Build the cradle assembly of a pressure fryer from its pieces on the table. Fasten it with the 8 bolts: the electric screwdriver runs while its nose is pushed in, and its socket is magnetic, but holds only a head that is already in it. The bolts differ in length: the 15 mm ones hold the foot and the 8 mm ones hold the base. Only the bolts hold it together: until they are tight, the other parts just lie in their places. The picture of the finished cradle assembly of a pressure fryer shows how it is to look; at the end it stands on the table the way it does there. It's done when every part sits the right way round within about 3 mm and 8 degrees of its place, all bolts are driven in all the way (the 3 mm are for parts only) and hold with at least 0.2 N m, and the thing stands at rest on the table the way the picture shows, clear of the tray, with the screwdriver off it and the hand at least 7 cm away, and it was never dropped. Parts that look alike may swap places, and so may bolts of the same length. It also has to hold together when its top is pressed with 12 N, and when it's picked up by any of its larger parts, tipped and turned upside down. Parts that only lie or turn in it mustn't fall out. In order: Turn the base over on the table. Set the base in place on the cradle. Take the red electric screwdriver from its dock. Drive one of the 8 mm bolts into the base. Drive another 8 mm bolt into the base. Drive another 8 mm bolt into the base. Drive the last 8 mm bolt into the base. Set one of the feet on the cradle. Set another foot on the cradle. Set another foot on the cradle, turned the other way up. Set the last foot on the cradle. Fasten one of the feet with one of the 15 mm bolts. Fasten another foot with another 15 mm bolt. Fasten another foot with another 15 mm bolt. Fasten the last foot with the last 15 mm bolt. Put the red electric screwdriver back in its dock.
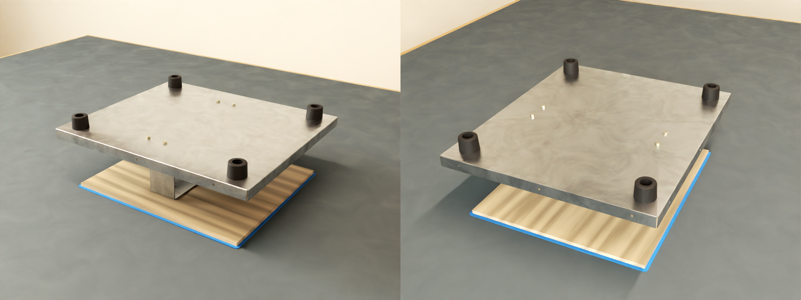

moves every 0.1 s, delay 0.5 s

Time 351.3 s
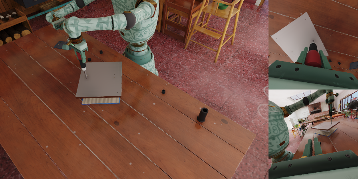C548 R376698584575504434434501425009e384688672 L422683471499600500424499565038e489635498

L499499501
hold
L500499500
hold
L502499500
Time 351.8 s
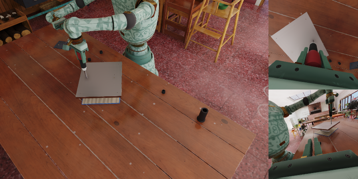C548 R376698584575504434434501425009e384688672 L422683471499600500424499565038e490635497

hold
L501498501
hold
hold
hold
hold
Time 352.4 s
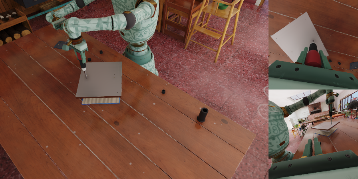C548 R376698584575504434434501425009e384688672 L422683471499600500424499565038e490636497

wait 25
R501499501501500500500
R500500500504500499500 L500500501
R499501499509500499500 L500501501
R498504497518502499500 L501503501
R497508497527504498500 L501504500
R497511498532506498500 L501504500
